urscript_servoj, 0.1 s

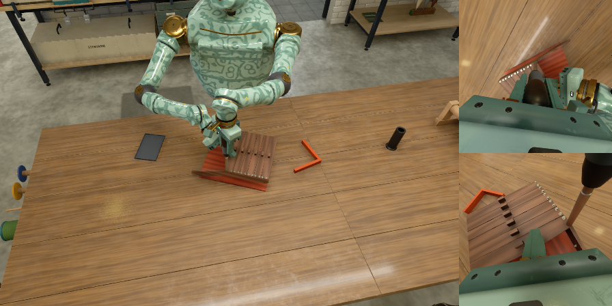R joints 68 24 -68 99 -138 59 -13, 559 51 91, 34 69 -64, 90 -44 0, 0. L joints 97 -3 -55 48 117 -144 -130, 630 34 214, 0 0 -100, -76 -64 0, 34. Torso joints 229. Base. Camera 1370 120 1068, -64 -6 -77, -10 99 0
servoj([1.1944, 0.4194, -1.1834, 1.7328, -2.4131, 1.0275, -0.2255]) # right
rq_move(255) # right
servoj([1.7008, -0.0484, -0.9612, 0.8295, 2.0460, -2.5089, -2.2721]) # left
rq_move(176) # left
set_torso([0.229])
set_base([0.000, 0.000, 0.0000])

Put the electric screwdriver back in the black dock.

servoj([1.1943, 0.4196, -1.1838, 1.7339, -2.4149, 1.0279, -0.2243]) # right
rq_move(250) # right
servoj([1.7125, -0.0505, -0.9599, 0.8192, 2.0605, -2.5165, -2.2691]) # left
rq_move(255) # left
set_base([0.000, 0.000, 0.0003])
